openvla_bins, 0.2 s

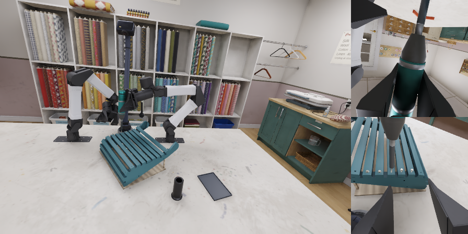R -375 24 939, 34 72 -60, -70 -23 -67, 62. L -301 -40 864, -84 33 -43, 54 38 -75, 37. Camera 556, 11 -92 -37

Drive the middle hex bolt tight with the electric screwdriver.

128 128 128 128 128 128 210 126 128 127 128 128 129 93
